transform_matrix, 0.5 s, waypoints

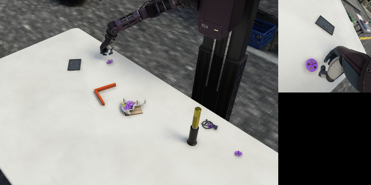R 223 -616 44, -16 24 -96, 45 -85 -29, 4, tips 15 27 91, 15 52 92, 5 36 62, -9 34 55, -18 33 50. Base. Camera 1355 557 1164, -58 -47 -66, -63 77 1
matrix: 0.881 0.446 -0.160 0.223 0.473 -0.847 0.244 -0.616 -0.027 -0.290 -0.957 0.044; gripper: 0.004; thumb: 0.015 0.027 0.091; index: 0.015 0.052 0.092; middle: 0.005 0.036 0.062; ring: -0.009 0.034 0.055; little: -0.018 0.033 0.050
base: 0.000 0.000 0.000

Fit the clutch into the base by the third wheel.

matrix: 0.884 0.438 -0.166 0.235 0.467 -0.850 0.245 -0.598 -0.033 -0.294 -0.955 0.007; thumb: 0.015 0.028 0.091
